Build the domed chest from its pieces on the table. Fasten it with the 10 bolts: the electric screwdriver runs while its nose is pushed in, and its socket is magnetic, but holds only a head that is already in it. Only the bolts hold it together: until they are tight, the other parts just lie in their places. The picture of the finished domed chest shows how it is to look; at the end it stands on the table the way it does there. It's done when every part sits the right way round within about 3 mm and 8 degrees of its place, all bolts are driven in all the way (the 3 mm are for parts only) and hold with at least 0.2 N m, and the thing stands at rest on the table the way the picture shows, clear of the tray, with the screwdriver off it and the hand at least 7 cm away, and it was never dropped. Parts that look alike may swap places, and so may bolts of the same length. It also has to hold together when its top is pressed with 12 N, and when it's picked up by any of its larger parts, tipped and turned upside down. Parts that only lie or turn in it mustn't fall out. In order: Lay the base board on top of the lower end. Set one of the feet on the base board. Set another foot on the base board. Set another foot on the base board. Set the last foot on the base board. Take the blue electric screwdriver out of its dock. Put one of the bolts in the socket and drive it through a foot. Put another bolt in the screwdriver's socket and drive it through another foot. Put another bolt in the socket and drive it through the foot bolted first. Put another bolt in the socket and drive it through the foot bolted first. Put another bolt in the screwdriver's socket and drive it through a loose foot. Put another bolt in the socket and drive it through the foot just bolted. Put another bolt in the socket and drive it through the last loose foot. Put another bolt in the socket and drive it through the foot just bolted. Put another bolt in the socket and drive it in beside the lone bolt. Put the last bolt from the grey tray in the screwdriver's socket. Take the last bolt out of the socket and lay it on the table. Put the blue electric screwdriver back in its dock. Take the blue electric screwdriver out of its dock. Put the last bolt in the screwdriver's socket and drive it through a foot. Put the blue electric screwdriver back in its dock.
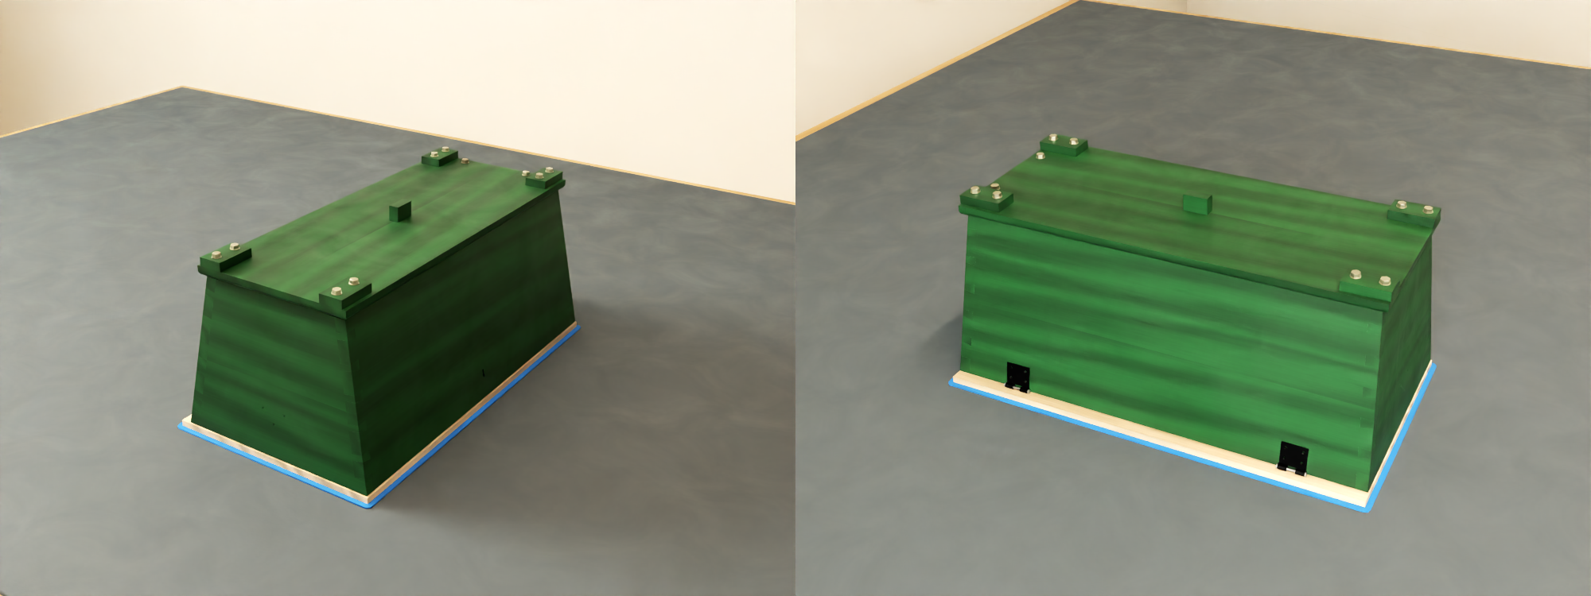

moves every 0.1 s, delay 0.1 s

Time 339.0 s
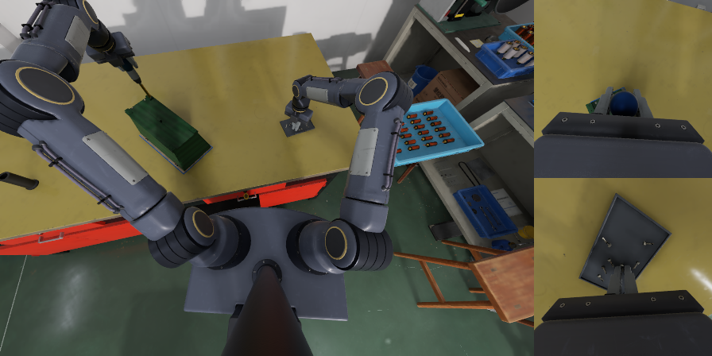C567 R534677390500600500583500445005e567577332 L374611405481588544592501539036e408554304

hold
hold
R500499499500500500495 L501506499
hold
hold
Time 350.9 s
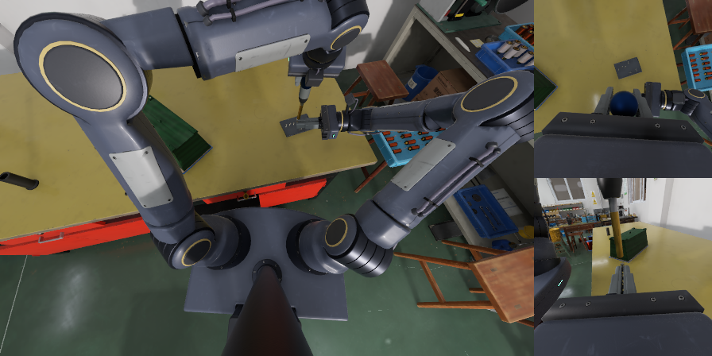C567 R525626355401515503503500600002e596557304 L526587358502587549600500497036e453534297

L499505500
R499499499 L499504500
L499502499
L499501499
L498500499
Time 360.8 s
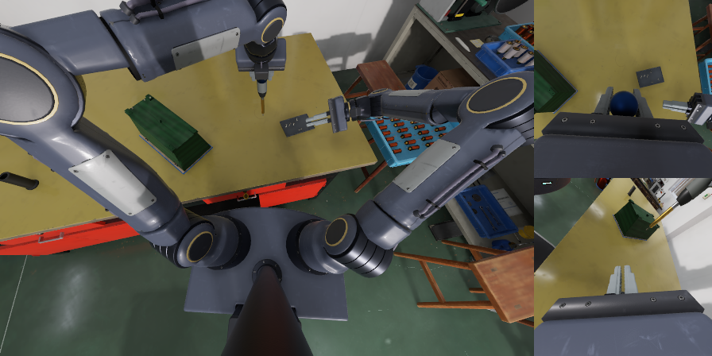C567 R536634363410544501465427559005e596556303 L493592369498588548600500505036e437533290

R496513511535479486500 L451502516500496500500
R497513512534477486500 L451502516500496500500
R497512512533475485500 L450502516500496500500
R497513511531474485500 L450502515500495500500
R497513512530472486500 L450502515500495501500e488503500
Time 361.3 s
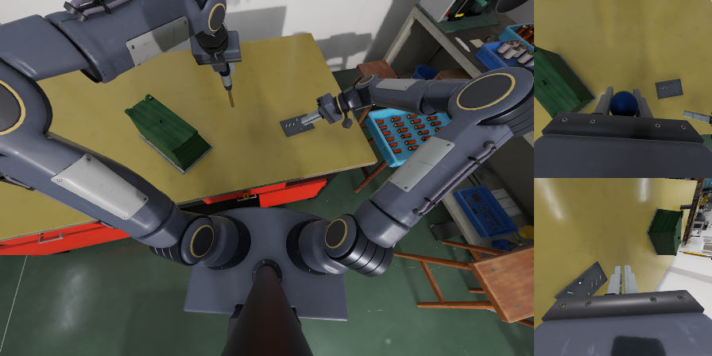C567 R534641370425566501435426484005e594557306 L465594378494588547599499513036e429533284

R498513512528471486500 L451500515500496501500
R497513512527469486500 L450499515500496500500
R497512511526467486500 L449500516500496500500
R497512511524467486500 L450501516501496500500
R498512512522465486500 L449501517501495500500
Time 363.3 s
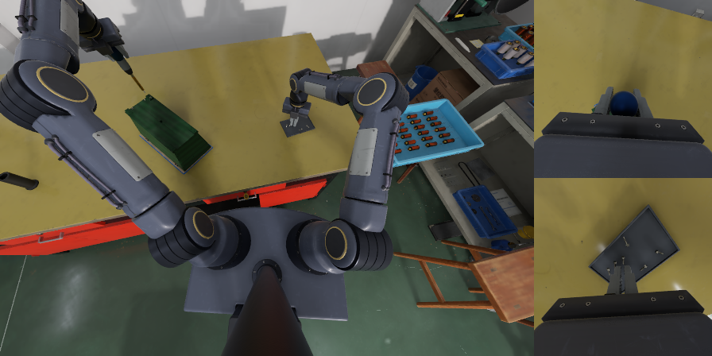C567 R528673391500600500595500469005e563578330 L367604406481588544592501538036e405556307

L501498498
hold
hold
hold
hold
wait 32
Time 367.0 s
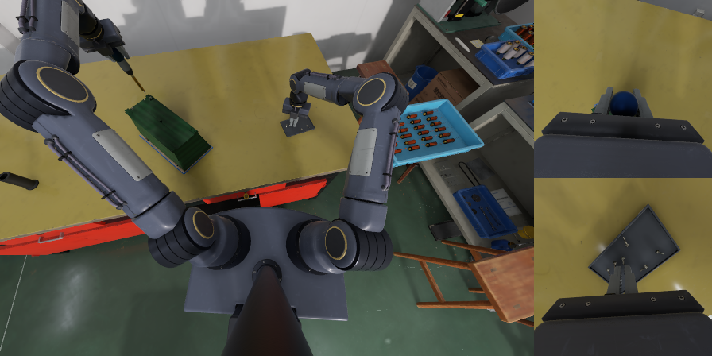C567 R528673391500600500595500468005e562578330 L367604406481588544592501538036e405556307

hold
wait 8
R501500500500499500500 L502499498
R502501501
R502502502500499500500 L503500498
R503503502 L503501497
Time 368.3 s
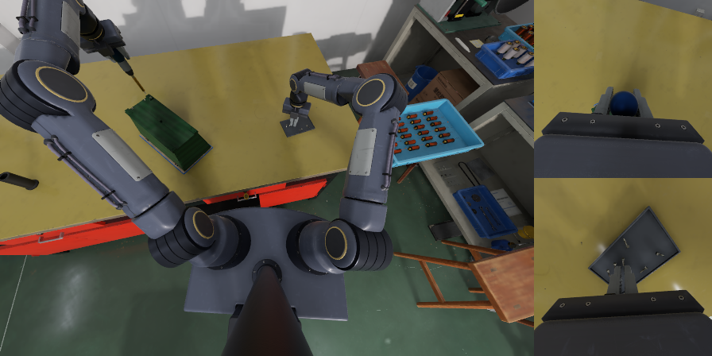C567 R528673391500600500595500469005e562579330 L367604406481588544592501538036e405556307

R502504501500499500500 L503502497
R502504501 L503501498
R502504500 L502501499
R501504499 L501500499
R500503498 L501500499
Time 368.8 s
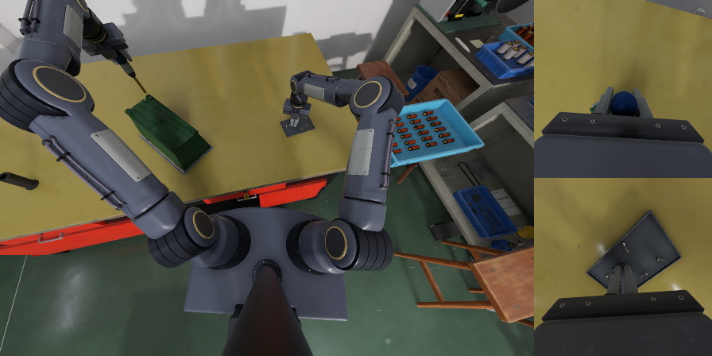C567 R529676392501600500595499470005e562581331 L368606406481588544592501538036e405555306

R501502499 L501500499
R501500499
R501500499 L501499500
L501500500
hold
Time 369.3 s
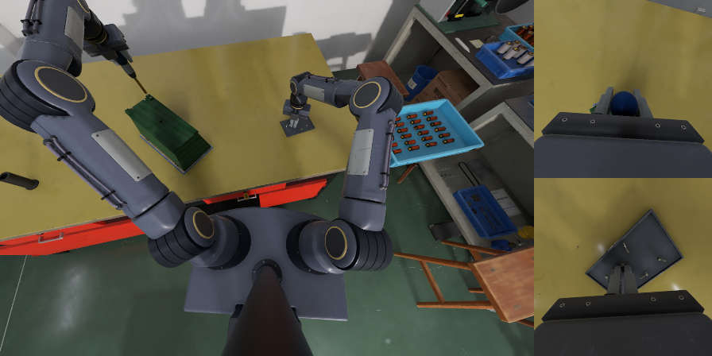C567 R528677392501600500595500470005e562581331 L368607406481588544592501538036e405556306

L501500499
hold
hold
hold
hold
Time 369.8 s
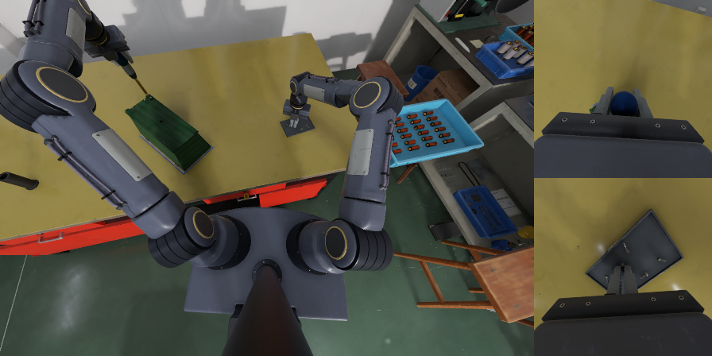C567 R528677392500600500595500470005e562581331 L368608406481588544592501538036e405556307

hold
hold
hold
hold
hold
hold
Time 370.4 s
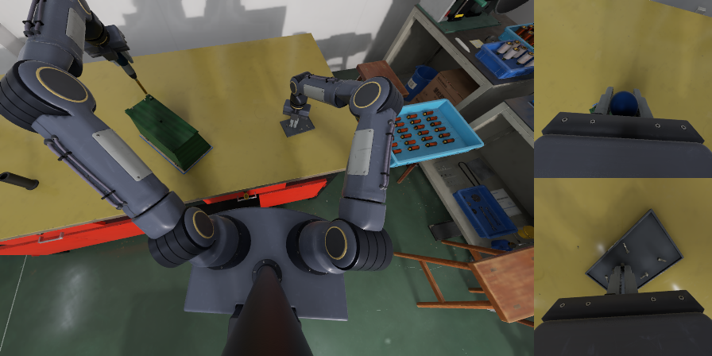C567 R528677392501600500595500470005e562581331 L368608406481588544592501538036e405556307

L501499498
L501501498
L501504499
L501505499
L501505499
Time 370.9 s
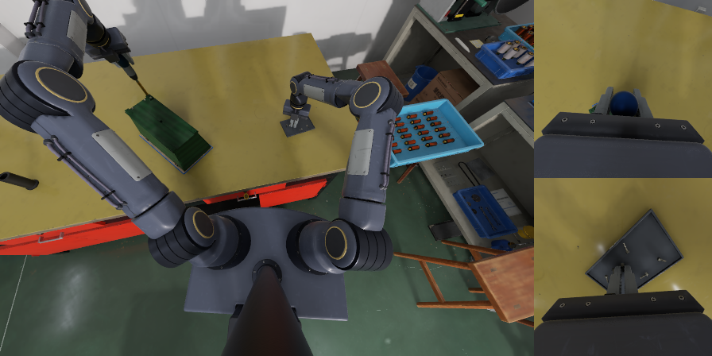C567 R528677392500600500595500470005e562581331 L368609406481588544592501538036e405556307

L501506499
L501505499
hold
hold
hold
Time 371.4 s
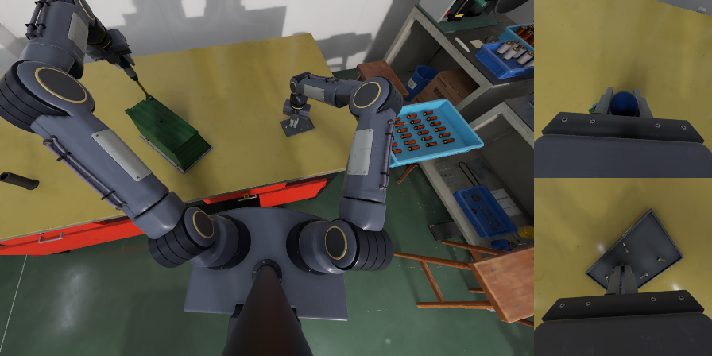C567 R532678395500600500596500471005e566582334 L371611408480587544592501539036e408557308

hold
hold
L501505499
L501506499
hold
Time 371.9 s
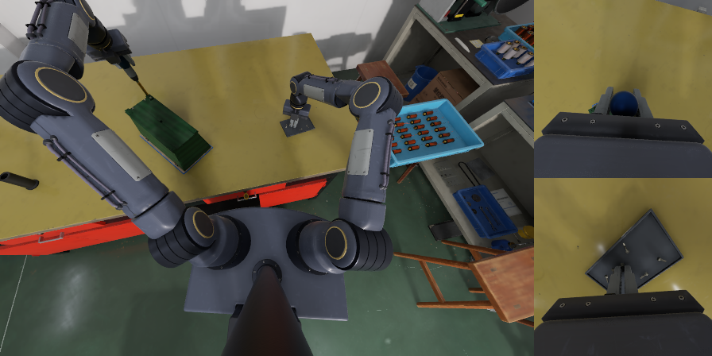C567 R532677395500600500596500471005e566582334 L371611408480587544592501539036e408557308

L501506500
hold
hold
hold
L501506499
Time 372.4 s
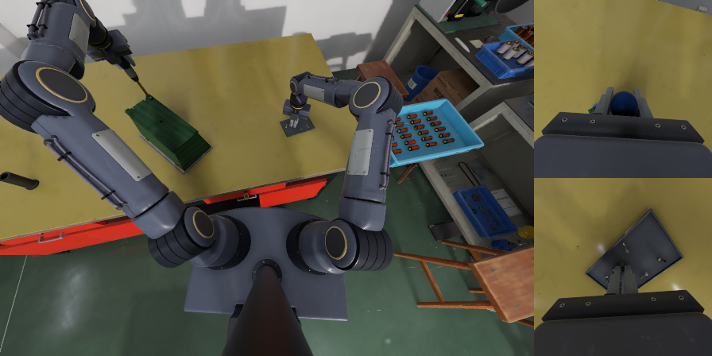C567 R532677395500600500596500471005e566582334 L371611408480587544592501539036e408557308

hold
hold
L501506500
R501500499500500500495
L501506499
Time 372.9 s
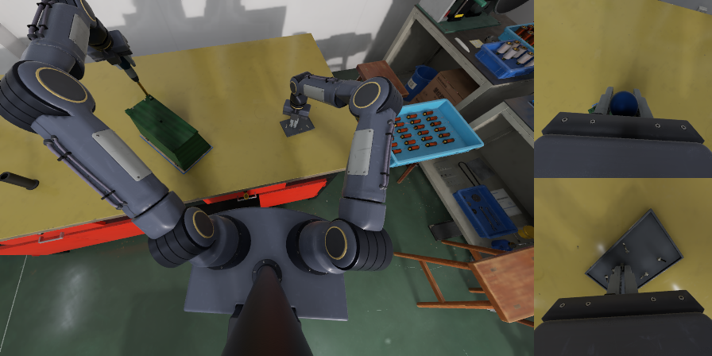C567 R532677395500600500596500471005e566582334 L371611408480587544592501539036e408557308

hold
L501507499
R500498499
R500492499500502501500
R500483498500506502500
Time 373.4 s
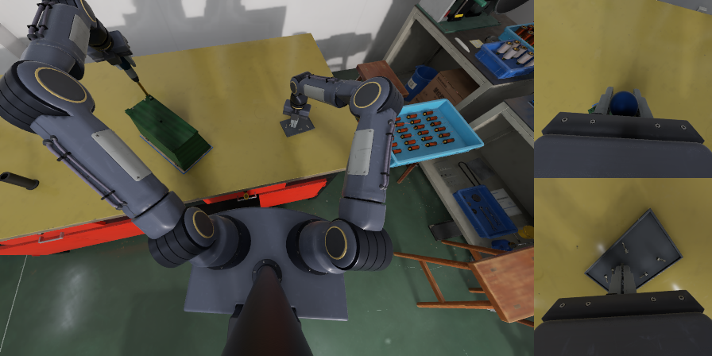C567 R532677395500600500596500470002e566582334 L371612408480587544592501539036e408557308

R500475495500515505500
R499471492499525508500
R499473489496534511500
R498478487494540513500
R498481486492543514500 L501507500
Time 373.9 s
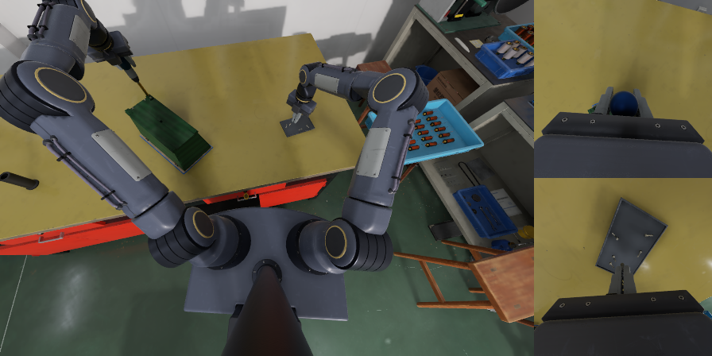C567 R531664391486599500573510432002e571573329 L371612408480587545592501539036e408557308

R499484485490542514500
R499485485488542514500
R499486485486541514500
R499486486484540514500
R500486486482539514500
